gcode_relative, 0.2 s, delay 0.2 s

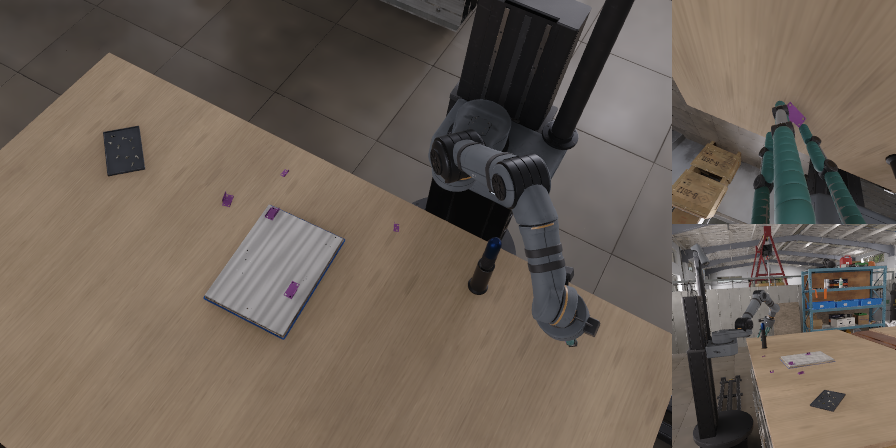R 369 392 38, -42 23 -88, 77 -43 -48, 50. Base. Camera 1207 263 1475, -46 -27 -84, -52 85 2

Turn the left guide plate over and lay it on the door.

G91 G1 X3.4 Y-1.2 Z1.5 A5.0 B9.4 C0.6 S49.0
